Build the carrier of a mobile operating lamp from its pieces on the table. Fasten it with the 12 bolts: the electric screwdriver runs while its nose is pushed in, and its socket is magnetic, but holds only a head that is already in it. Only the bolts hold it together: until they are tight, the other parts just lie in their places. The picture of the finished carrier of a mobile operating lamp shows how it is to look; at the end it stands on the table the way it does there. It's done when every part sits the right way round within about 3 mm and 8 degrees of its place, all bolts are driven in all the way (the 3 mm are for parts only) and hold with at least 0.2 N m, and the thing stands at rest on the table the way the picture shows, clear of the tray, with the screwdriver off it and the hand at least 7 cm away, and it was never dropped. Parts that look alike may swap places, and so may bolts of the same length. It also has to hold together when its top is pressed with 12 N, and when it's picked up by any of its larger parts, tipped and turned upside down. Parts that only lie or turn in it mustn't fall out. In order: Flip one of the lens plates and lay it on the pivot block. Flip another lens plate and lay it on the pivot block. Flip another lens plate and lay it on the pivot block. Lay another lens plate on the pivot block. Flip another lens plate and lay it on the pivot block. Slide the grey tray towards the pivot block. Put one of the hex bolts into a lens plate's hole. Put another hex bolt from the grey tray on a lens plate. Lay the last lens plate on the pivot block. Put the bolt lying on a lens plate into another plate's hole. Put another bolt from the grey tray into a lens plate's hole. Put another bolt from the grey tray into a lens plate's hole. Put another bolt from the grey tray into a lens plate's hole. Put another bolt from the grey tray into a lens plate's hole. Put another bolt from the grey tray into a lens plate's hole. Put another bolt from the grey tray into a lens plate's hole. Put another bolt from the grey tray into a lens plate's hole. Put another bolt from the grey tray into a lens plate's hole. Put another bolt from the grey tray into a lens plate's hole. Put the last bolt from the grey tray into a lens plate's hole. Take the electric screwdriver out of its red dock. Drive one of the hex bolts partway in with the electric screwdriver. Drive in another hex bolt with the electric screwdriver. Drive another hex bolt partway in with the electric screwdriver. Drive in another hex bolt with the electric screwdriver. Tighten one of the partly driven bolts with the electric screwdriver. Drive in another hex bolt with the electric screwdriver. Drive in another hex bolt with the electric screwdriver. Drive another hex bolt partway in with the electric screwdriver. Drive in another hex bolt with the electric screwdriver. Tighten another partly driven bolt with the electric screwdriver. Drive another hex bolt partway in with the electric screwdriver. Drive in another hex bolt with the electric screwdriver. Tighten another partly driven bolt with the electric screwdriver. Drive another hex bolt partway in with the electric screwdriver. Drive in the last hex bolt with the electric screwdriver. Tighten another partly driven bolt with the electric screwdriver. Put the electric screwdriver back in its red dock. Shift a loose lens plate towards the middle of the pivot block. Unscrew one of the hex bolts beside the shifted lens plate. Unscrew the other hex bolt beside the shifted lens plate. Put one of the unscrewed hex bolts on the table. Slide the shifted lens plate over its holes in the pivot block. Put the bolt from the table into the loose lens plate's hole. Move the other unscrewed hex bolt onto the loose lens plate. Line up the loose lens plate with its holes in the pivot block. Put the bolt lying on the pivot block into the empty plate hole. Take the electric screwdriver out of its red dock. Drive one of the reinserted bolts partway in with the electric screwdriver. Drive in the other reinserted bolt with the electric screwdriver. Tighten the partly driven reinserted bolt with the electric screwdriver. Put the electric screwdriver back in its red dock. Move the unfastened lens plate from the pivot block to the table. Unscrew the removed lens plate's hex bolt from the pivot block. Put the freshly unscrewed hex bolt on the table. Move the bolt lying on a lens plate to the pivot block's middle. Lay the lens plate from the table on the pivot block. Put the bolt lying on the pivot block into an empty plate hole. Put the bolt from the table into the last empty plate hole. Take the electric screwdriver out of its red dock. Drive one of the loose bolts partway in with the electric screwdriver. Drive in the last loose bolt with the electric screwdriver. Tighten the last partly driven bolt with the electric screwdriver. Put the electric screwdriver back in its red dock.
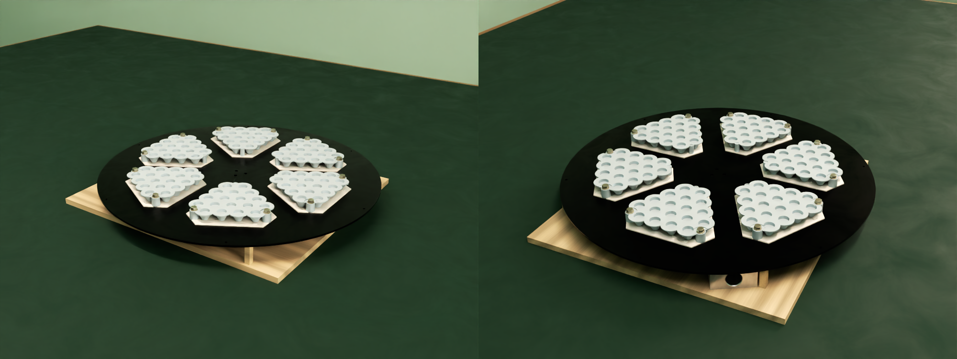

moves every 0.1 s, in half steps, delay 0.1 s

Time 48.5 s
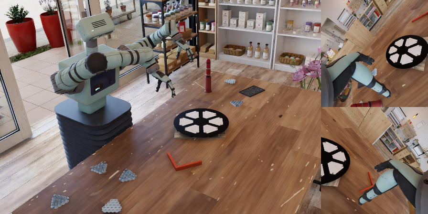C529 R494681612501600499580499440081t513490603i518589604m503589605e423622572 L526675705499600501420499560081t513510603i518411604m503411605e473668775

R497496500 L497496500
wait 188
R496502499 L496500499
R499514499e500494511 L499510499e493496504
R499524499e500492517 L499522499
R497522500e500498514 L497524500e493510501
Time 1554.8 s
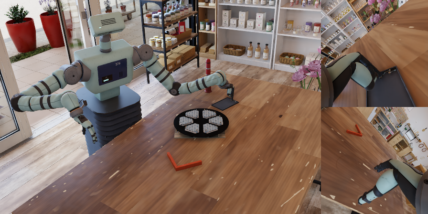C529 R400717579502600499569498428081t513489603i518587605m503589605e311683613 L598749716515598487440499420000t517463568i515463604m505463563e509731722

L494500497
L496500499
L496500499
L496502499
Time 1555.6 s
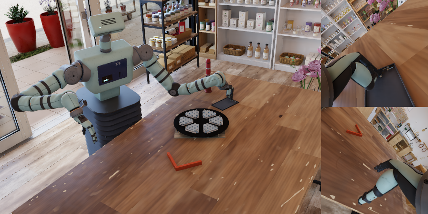C529 R400717579502600499569498428081t513489603i518587605m503589605e311683613 L597751715515598487440499420000t517463568i515463604m505463563e508732722

hold
hold
hold
hold
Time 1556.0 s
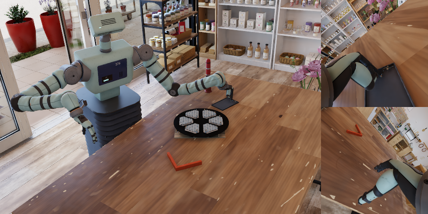C529 R400717579502600499569498428081t513489603i518587605m503589605e311683613 L597751715515598487440499420000t517463568i515463604m505463563e508732722

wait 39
L499496504
L499492504
L497484503
L499478501
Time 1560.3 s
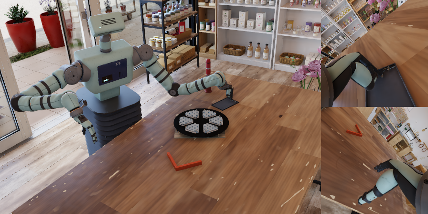C529 R400717579502600499569498428081t513489603i518587605m503589605e311683613 L597749715515598487440499420000t517463568i515463604m505463563e508732721

L499472501
L499470501
L500474500
L500482500
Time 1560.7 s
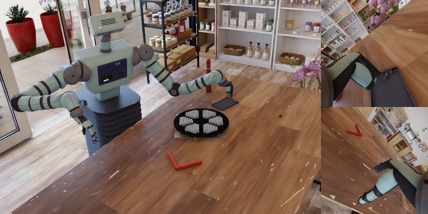C529 R400717579502600499569498428081t513489603i518587605m503589605e311683613 L597744715515598487440499420000t517463568i515463604m505463563e509730719

L499492501
hold
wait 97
Li499495502
Lt500500510i498487504
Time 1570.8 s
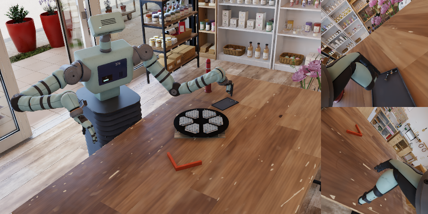C529 R400717579502600499569498428081t513489603i518587605m503589605e311683613 L597743715515598487440499420000t517463568i515463604m505463563e509730719

Lt498508526i497471504
Lt497530536i498461502
Lt496544527i500460497
Lt497540512
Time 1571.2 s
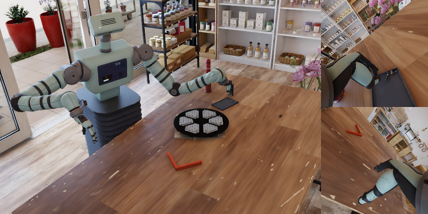C529 R400717579502600499569498428081t513489603i518587605m503589605e311683613 L597743715515598487440499420016t515477599i512433608m505463563e509730719

hold
Lt500510498i500492498
Lt500504499
hold
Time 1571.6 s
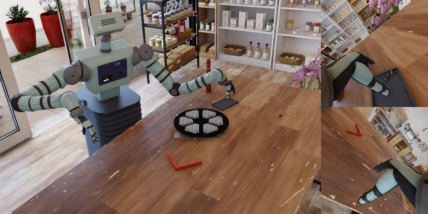C529 R400717579502600499569498428081t513489603i518587605m503589605e311683613 L597743715515598487440499420059t513510604i513414605m505463563e509730719

Lt500498500i500501500
L499498501500496500500t500492501i500507501
L497498500499492499500t500490498i500513494
L494500497499484499500t500488492i500515488
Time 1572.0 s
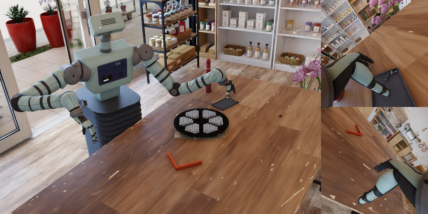C529 R400717579502600499569498428081t513489603i518587605m503589605e311683613 L596743715516598488442499418053t513506604i513417605m505463563e509730718

L493504496499476499500t500487487i500512487
L493504496497472497500t500489488i500509491
L492504494497470497500t500489493i501510497
L492506494497468497500t500490497
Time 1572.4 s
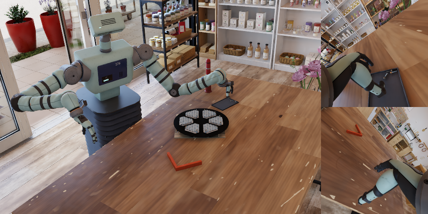C529 R400717579502600499569498428081t513489603i518587605m503589605e311683613 L595745714520597489458498409029t513490592i513433592m505463563e508729712

L493506493497468497500t500494499e506484475
L494506494499470499500i500504500
L494504494497472500500
L493502496497478500500
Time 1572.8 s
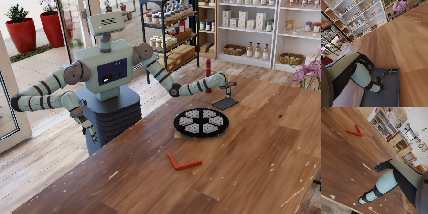C529 R400717579502600499569498428081t513489603i518587605m503589605e311683613 L593747712523597492481497402018t513483590i514441592m505463563e509725706

L496500499499484499500t500498500
L497500500t501497500
Lt501500500i500502500
Lt500495499i501507498m500500498
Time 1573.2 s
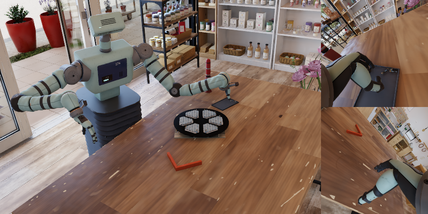C529 R400717579502600499569498428081t513489603i518587605m503589605e311683613 L592747711525597494491496401016t514481590i514442592m505463563e509724704

L500496503t501490497i502511495m501500497
Lt500498500i500499500m501500500
Lt500502501
Lm500500502
